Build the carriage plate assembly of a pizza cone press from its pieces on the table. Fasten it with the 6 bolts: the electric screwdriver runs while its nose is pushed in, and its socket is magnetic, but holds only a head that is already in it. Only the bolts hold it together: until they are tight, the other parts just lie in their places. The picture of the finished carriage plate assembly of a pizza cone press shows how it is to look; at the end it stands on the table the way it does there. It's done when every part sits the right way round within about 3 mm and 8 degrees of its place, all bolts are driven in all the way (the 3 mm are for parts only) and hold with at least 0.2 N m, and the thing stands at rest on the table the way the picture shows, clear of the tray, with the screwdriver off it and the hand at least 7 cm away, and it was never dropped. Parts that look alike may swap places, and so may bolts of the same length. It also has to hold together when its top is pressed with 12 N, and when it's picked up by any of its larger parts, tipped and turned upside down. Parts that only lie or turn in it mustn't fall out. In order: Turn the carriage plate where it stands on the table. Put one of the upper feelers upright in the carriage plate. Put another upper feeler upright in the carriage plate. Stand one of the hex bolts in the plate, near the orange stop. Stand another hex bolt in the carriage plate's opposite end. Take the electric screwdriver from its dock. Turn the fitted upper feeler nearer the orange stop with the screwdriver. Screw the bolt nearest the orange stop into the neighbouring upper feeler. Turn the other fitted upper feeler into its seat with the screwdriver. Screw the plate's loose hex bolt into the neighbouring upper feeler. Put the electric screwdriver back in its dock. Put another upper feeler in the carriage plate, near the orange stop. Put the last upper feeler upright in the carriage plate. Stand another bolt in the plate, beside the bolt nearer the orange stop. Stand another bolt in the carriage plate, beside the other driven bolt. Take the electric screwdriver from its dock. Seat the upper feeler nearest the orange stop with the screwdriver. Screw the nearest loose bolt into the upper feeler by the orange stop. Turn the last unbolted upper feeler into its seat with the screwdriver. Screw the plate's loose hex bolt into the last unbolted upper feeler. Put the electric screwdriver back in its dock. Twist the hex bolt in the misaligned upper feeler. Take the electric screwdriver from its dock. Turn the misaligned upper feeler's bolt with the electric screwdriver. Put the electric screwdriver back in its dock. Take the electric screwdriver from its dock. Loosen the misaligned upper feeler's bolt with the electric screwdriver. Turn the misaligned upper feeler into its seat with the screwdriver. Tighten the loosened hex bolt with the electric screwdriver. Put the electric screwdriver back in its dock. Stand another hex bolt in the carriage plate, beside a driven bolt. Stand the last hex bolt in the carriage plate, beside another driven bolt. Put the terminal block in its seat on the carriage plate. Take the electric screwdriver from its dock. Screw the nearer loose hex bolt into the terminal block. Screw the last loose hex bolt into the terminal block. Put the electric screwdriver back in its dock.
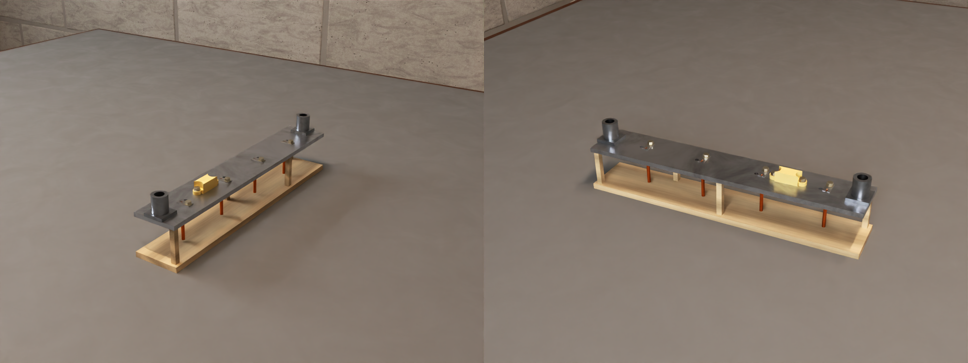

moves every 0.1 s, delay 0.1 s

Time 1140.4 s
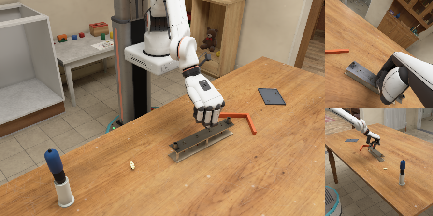C534 R542660461499600502557502418000t529563614i524568677m509562605r486557594l468555585e504543574

hold
hold
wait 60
R499499501499498498500
R498500501498496496500
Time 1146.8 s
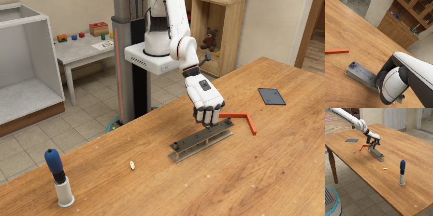C534 R542660461499600502557502418000t529563614i525567677m509562605r486557594l468555585e504543574

R498500502498495493500
R498500502497493491500
R496501502496492490500
R497501503496492489500
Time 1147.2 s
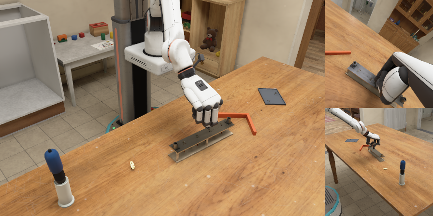C534 R542659461507600498564494423000t529563614i525567677m509562605r486557594l468555585e501544573

R498500503496493488500
R497499502496492489500
R497500502497492489500
R498501502497492489500
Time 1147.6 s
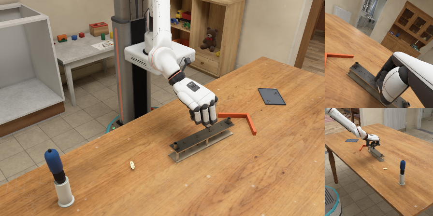C534 R542660461523597493571479433000t529563614i525567677m509562605r486557594l468555585e496547570

R498501502496492489500
R498500501496492489500
R498500502497492489500
R498501502497492488500
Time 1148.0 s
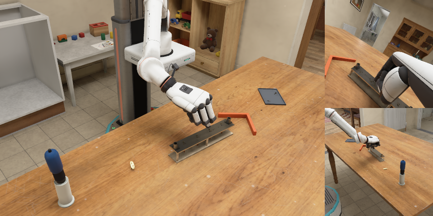C534 R542659461539592491574463443000t529563614i525567677m509562605r486557594l468555585e492552564

R498502502497492488500
R499502501497492489500
R499502501496491489500
R499502502496491490500
